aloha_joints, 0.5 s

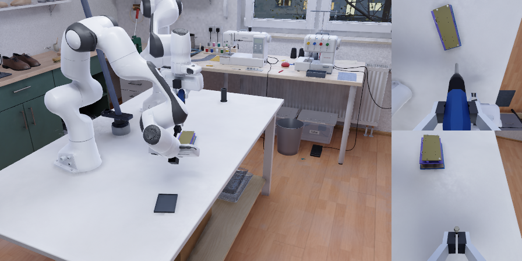R joints -16 18 13 138 64 51 24, 516 -274 862, -1 74 -67, 99 11 12, 3. L joints 43 9 8 112 0 59 -40, 437 -94 1060, -2 -1 -100, 100 0 -2, 28. Camera 1158 -1452 1587, -39 82 -42, 91 42 -2
[0.745, 0.153, 0.134, 1.958, -0.005, 1.028, -0.692, 0.35, -0.272, 0.317, 0.226, 2.404, 1.114, 0.882, 0.411, 0.03]

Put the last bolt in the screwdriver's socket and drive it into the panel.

[0.760, 0.225, 0.144, 1.902, -0.019, 1.006, -0.661, 0.00, -0.317, 0.422, 0.338, 2.477, 1.439, 1.163, 0.243, 0.08]
